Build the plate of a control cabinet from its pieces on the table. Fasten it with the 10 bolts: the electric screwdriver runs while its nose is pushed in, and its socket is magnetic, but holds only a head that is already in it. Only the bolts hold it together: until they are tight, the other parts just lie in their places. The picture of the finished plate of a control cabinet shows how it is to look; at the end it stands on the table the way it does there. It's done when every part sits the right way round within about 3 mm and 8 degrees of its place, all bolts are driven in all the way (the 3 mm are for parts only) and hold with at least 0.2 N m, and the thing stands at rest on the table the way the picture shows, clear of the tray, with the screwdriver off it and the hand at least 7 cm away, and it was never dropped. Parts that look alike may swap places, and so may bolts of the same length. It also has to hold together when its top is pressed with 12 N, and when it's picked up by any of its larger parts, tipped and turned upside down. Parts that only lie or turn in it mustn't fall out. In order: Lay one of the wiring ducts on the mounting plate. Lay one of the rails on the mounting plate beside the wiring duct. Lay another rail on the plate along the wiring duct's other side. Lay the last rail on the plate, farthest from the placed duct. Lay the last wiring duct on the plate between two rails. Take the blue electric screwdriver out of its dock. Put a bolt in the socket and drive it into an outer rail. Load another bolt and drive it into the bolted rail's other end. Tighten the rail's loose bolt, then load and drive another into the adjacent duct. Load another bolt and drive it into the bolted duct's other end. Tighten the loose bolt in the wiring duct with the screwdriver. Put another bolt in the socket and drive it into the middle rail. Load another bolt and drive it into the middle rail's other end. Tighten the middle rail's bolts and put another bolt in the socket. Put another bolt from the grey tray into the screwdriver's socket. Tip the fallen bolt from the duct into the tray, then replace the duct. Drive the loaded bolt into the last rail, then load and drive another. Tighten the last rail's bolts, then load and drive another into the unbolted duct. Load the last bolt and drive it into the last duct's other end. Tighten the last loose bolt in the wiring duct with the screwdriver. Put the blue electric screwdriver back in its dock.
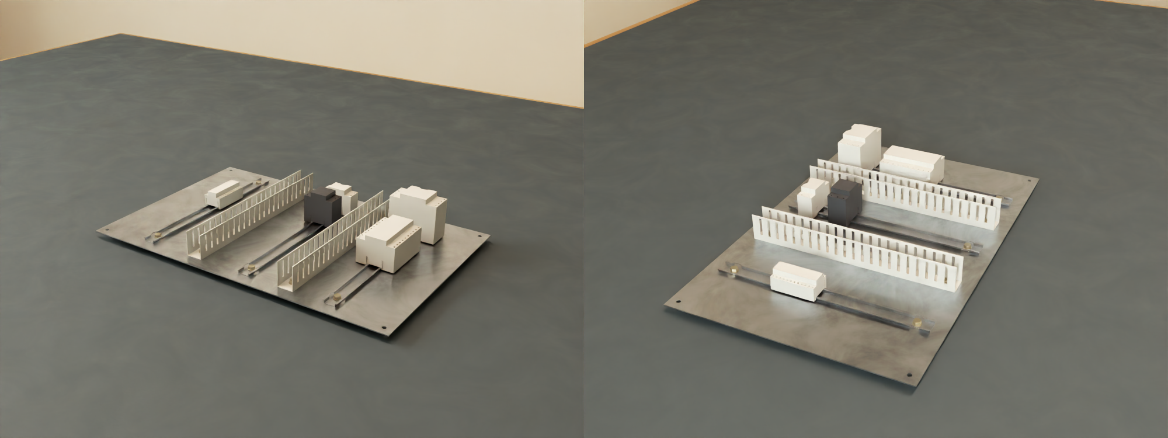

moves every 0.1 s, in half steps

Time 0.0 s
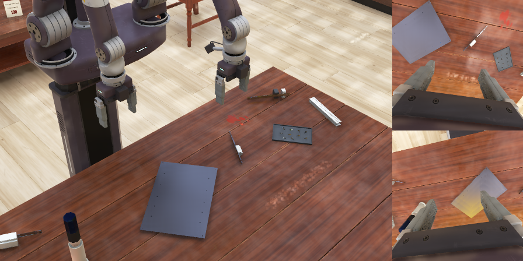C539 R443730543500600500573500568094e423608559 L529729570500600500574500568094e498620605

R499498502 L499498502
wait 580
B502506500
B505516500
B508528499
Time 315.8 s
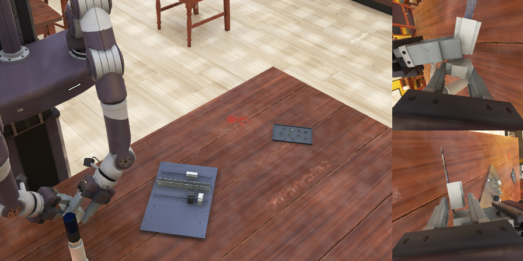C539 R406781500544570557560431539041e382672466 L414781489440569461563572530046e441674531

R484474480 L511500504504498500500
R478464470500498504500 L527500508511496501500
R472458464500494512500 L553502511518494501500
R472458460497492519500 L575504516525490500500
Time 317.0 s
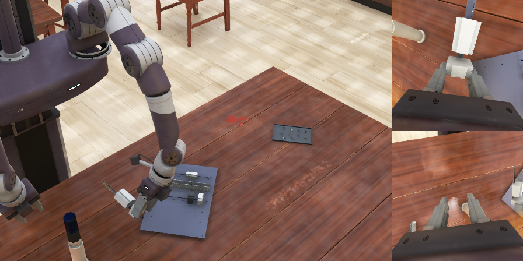C539 R391757473504593537576473559041e382636464 L461783497457589485552538576046e466669529

R481458448464500512500 L592502516523474479500
R481458448464502508500 L587500516520474477500
R481460451466502504500 L584502517518474476500
R485466457468502501500 L584502517516474475500
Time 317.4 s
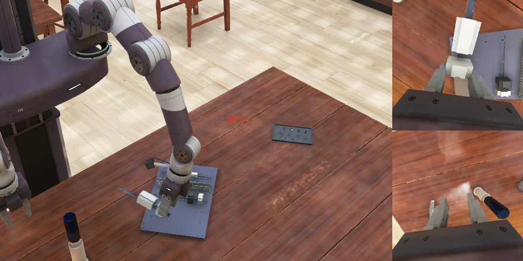C539 R387748461499600510578495563041e379624469 L482784501476597492539517591046e471668530

R490474469476502498500 L584502517513474475500
R494482481485502499500 L584500514513474475500
R496490491 L577500513511474476500
L567500512508476477500
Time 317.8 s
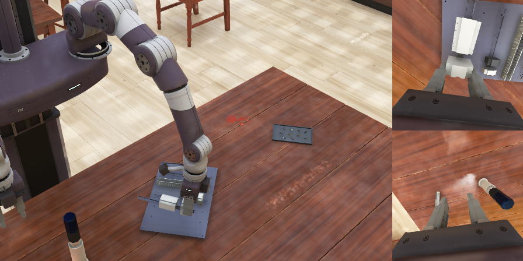C539 R386745457500600500578500562041e378620471 L497785503491600497525505597046e474669531

L548498508505482482500
L529496505502490488500
L514496503501496494500
L504496502501498498500
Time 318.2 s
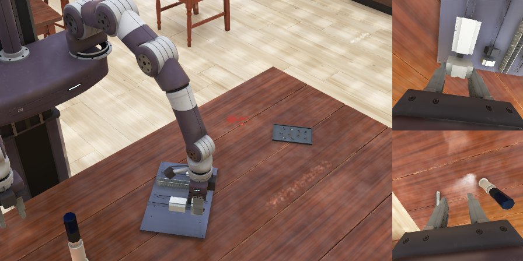C539 R386745457500600500578500562041e378620471 L505785504500600499516501599046e475669531

hold
hold
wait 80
L497502501
L497510501
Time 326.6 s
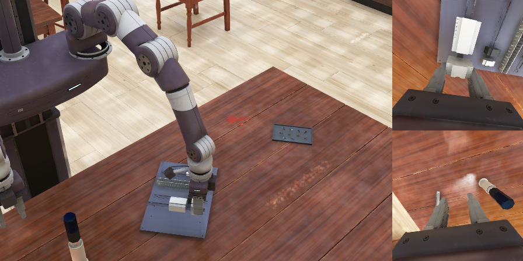C539 R386745457500600500578500562041e378620471 L504785504500600499516500599046e475670531

L496526503502500501500
L496540503
L497546501
L497544501
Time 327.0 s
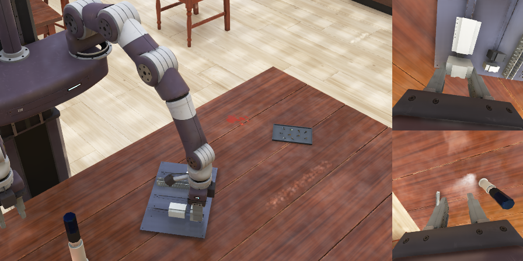C539 R386745457500600500578500562041e378620471 L504793504500600501516499599046e475678531

L497532501
L497522501
L500510500
L499506502
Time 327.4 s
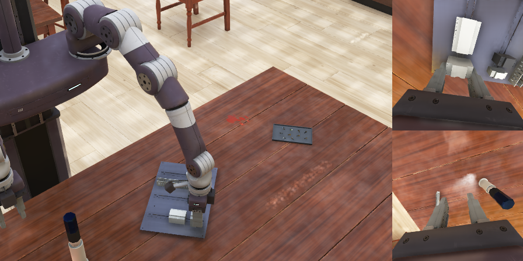C539 R386745457500600500578500562041e378620471 L504798504500600500516500599046e474684531

hold
hold
hold
hold
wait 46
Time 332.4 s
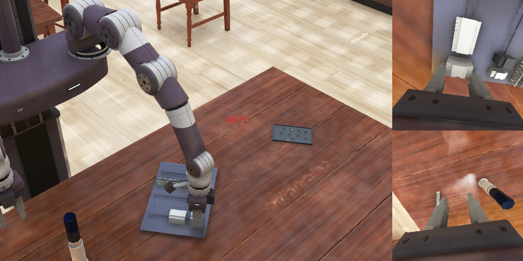C539 R386745457500600500578500562041e378620471 L504798504500600500516500599046e474684531

L499502502500500500514
L499502502500500500507
hold
hold
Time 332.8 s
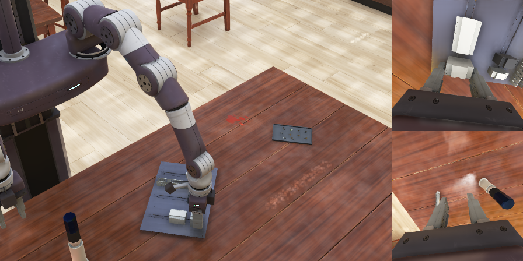C539 R386745457500600500578500562041e378620471 L504799504500600500516500599053e474685531

hold
L499488502
L497476501
L497454501
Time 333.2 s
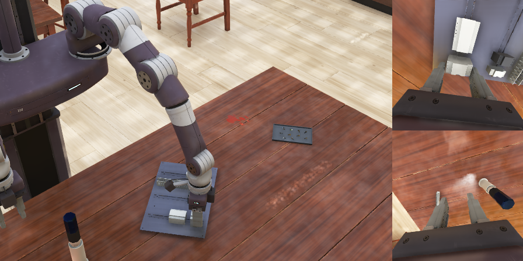C539 R386745457500600500578500562041e378620471 L504796504500600500516500599053e475682531

L496432503
L499426502
L501436503
L501458503
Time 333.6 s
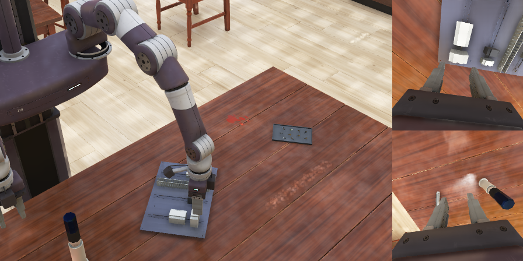C539 R386745457500600500578500562041e378620471 L504783504501600500516500599053e475668531

L499480502
hold
hold
hold
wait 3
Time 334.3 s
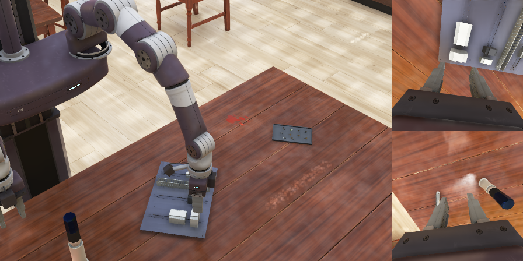C539 R386745457500600500578500562041e378620471 L504781504500600500516500599053e475666531

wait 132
R497504496
R495514488500502500503
R490530476502506501500
R486544463504510502496
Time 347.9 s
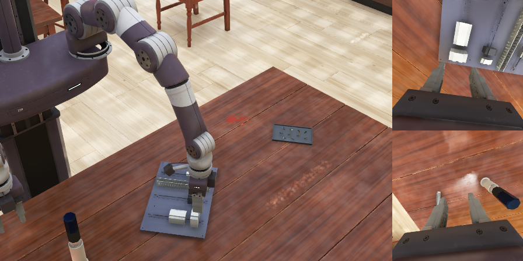C539 R385748454500600501580500561044e378623468 L504781504500600500516500599053e475666531

R484558450502512501500
R483566443498514499493
R484570439496514498500
R483570436494514499500
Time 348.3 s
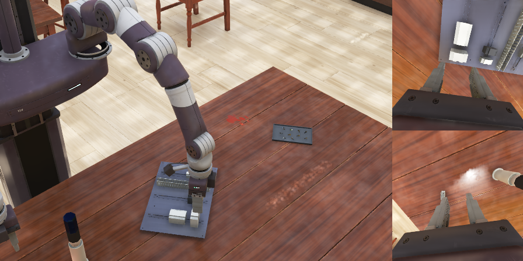C539 R382762442500600502585499553037e376637457 L504781504500600500516500599053e475666531

R484570439496514500500
R483570443496516500500
R481572444498516499500
R482572442498514499497
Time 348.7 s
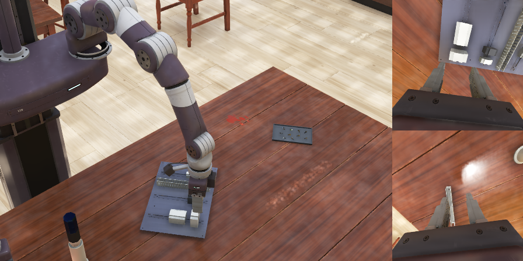C539 R378778430500600501590500543037e372654449 L504781504500600500516500599053e475666531

R483566443497514501500
R486560447497512501500
R488544459497510501500
R492528473
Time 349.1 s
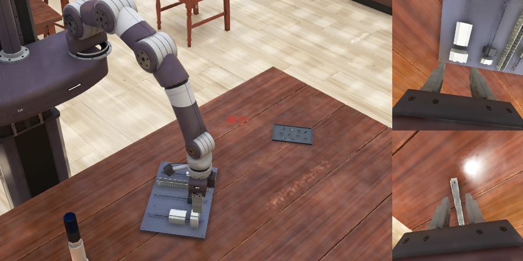C539 R375790419500600501593500536034e369669445 L504781504500600500516500599053e475666531

R497512485496504498500
hold
hold
hold
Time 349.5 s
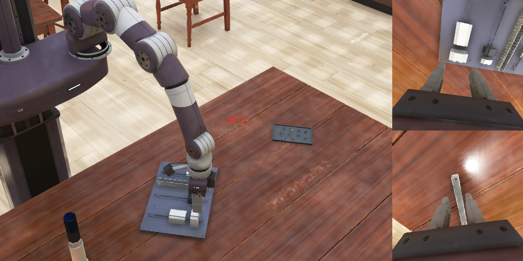C539 R375793416501600500594499533034e368671445 L504781504500600500516500599053e475666531

hold
hold
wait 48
R502506501499500502500
R503514499
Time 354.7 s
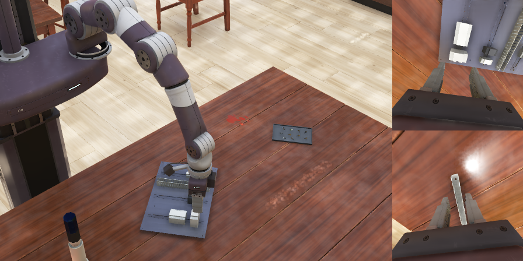C539 R375794416500600500594500533034e368672445 L504781504500600500516500599053e475666531

R503528499501500503500
R503536499
R501536503
R500526500
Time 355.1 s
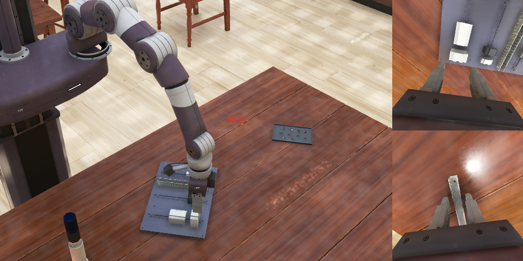C539 R376801416499600501594501533034e369680445 L504781504500600500516500599053e475666531

R499518502
R501510503
hold
hold
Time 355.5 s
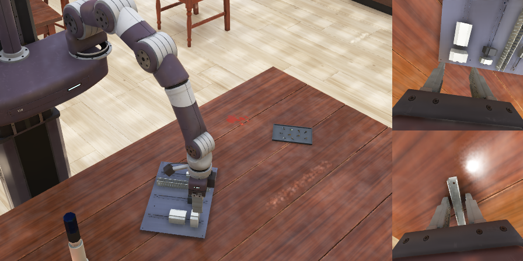C539 R376803416499600500594501533034e369683446 L504781504500600500516500599053e475666531

R499498502500500500474
hold
hold
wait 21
R499496502 L500498504
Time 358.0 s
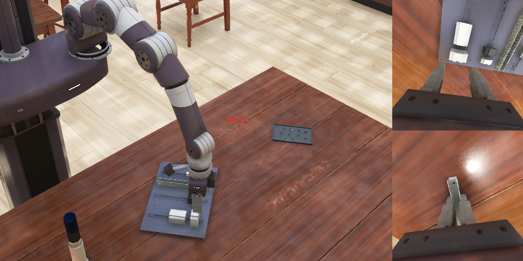C539 R376803416499600500594501533015e369683446 L504781504500600500516500599053e475666531

R499488502 L501496514
R501478503 L503492527
R501462503 L509482550
R502446505 L511472575
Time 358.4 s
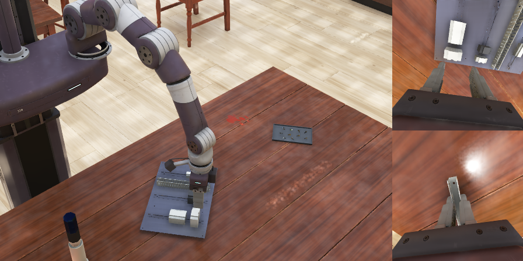C539 R376800416499600500594501533015e369678445 L505780508500600500516500599053e476663534

R508428511500498500500 L513468592
R514416519500494500500 L516466600
R523410529500492500500 L515466597500500500500
R531410535502490501500 L513468589
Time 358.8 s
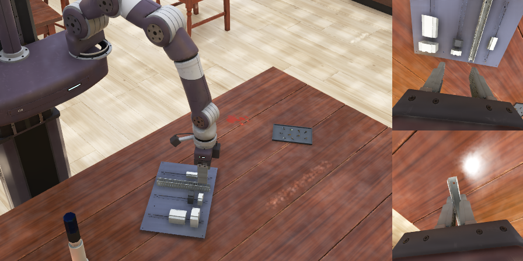C539 R379783419499600499593501536015e372661446 L508773529500600499516501599053e481653546

R537410541502488501500 L509478567
R541408545502486501500 L506488542
R547410551502486501500 L502494522
R551412553503486499500
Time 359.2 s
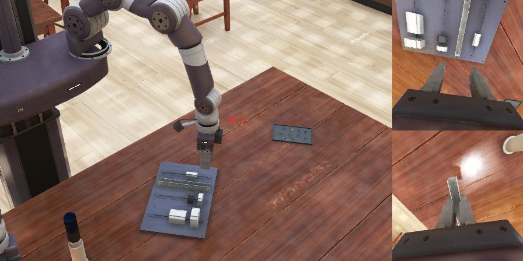C539 R388764428498600498589502545015e378642454 L510770539500600500516500599053e483649552

R553416557503484499500
R556418560503482499500
R559426562503482499500
R563436564503480499500
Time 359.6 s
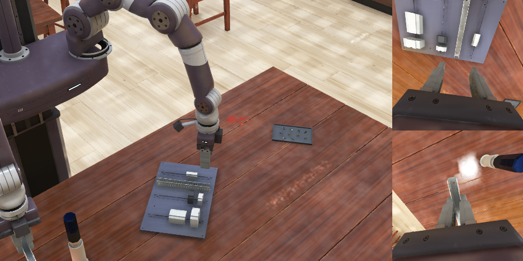C539 R398749439499600498584502554015e384626466 L510770539500600500516500599053e483649552

R565442568502480501500
R567446569503478499500
R568456572503478499500
R568466576501478498500
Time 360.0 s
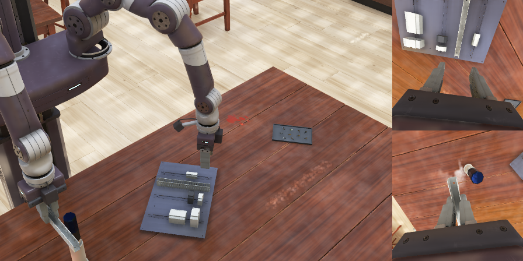C539 R414736454499600499574502567015e390618479 L510770539500600500516500599053e483649552

R571474578501476498500
R572480581503476499500
R572492581503476499500
R571506582503476499500
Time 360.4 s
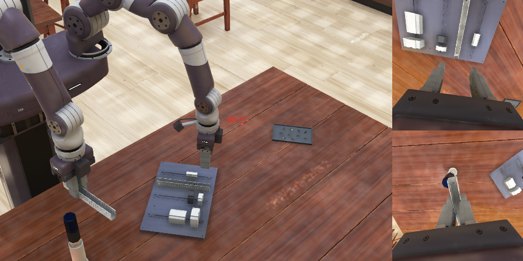C539 R427732469499600498563502577015e398616491 L510770539500600500516500599053e483649552

R573518579502476496500
R574526577502478496500
R572536576501478498500 L497498501
R570544572503478499500
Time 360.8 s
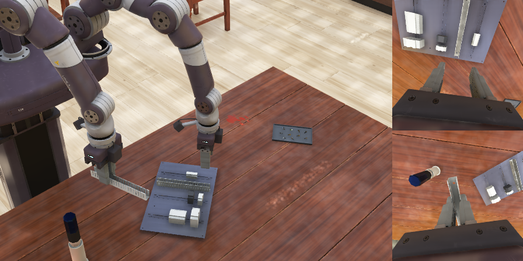C539 R443736485499600499550502587015e408622500 L510770539500600500516500599053e483649552

R567554569502478496500
R565562565502480496500
R561568563501482498500
R558572561501482498500
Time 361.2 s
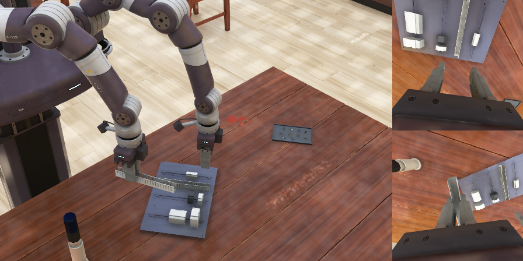C539 R459750501499600499535501594015e419636507 L510770539500600500516500599053e482649552

R554578559502482496500
R549584556502484496500
R547586551502486496500
R543588546502486496500
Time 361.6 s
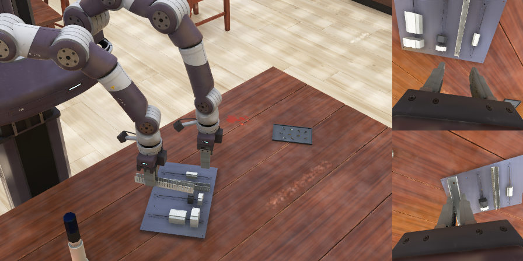C539 R470768512499600500524501597015e427656514 L510770540500600500516500599053e482649552

R536588538500488496500
R528584532499490497500
R520564522501492498500
R511542513
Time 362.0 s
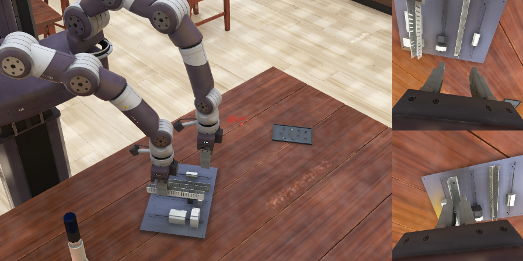C539 R476783518499600500517501599015e428677518 L510770539500600500516500599053e482649552

R504520505500498496500
R499506502
hold
hold
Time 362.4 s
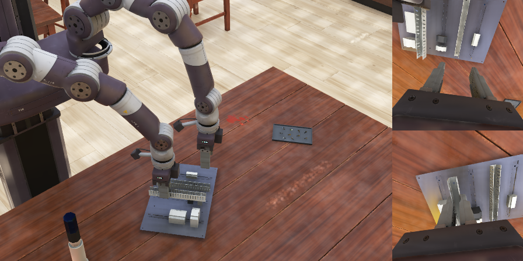C539 R477787519500600500516500599015e428680519 L510770539500600500516500599053e482649552

hold
hold
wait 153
R497500501
R497508501502500501500
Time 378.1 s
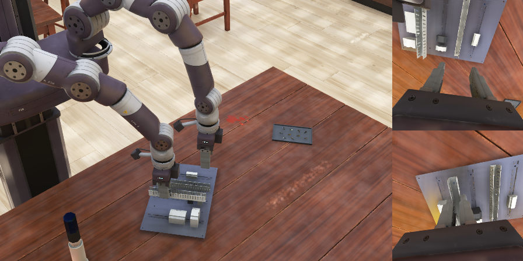C539 R477788519500600500516500599015e428680519 L510770539500600500516500599053e482649552

R500518500
R500532500
R498544499
R496546498
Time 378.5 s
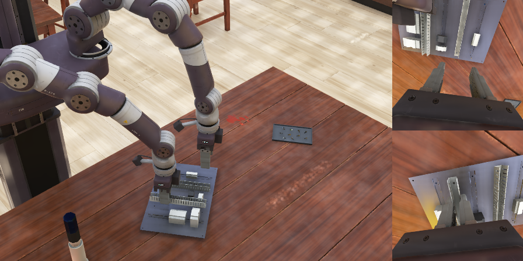C539 R478795519499600501516500599015e427690519 L510770539500600500516500599053e482649552

R496540498
R497526501
R497514501
hold
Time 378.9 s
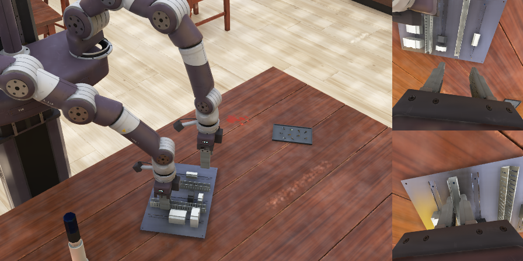C539 R477801519500600501516500599015e424699518 L510770539500600500516500599053e482649552

hold
R498498499
hold
hold
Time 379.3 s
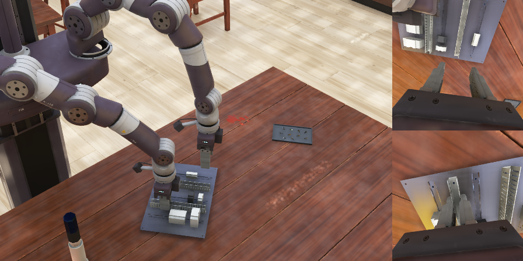C539 R478801519500600501516500599015e424700518 L510770539500600500516500599053e482649552

hold
hold
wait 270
R496498500502500501515
R496498500502500501508
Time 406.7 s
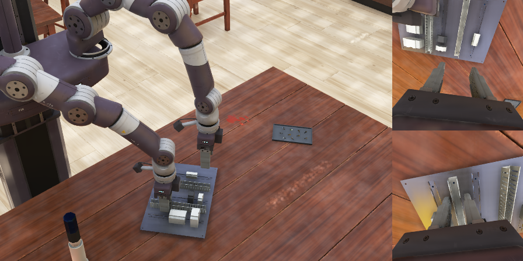C539 R478801519499600501516499599030e424700518 L510770539500600500516500599053e482649552

R496498500500500500500
hold
R497494501
R496482503
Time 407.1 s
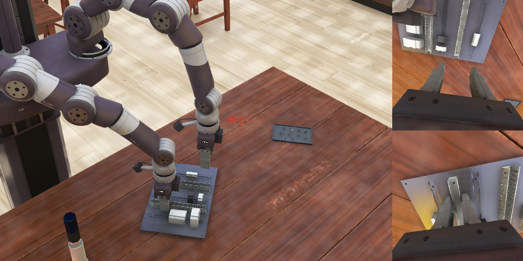C539 R478800519499600501516499599023e424700518 L510770539500600500516500599053e482649552

R496466503
R496440503
R496426500
R496430500
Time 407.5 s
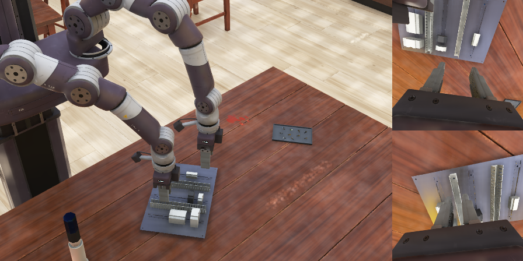C539 R477788520500600501516499599023e428684518 L510770540500600500516500599053e482649552

R493450501
R495472502
hold
hold
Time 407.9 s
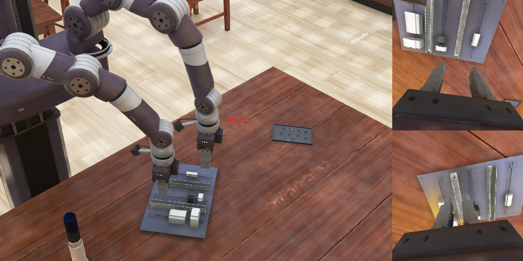C539 R477784520499600501516499599023e428677519 L510770539500600500516500599053e482649552

R498498499
hold
hold
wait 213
B500502500
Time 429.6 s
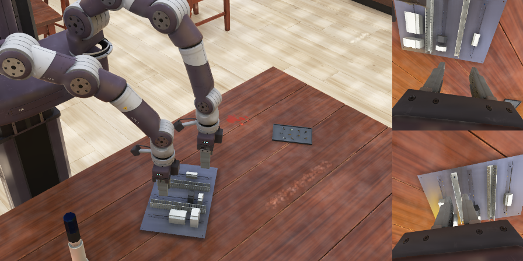C539 R477784520499600501516499599023e428677518 L510770539500600500516500599053e482649552

B500507500
B500515500
B500525500
B500534500
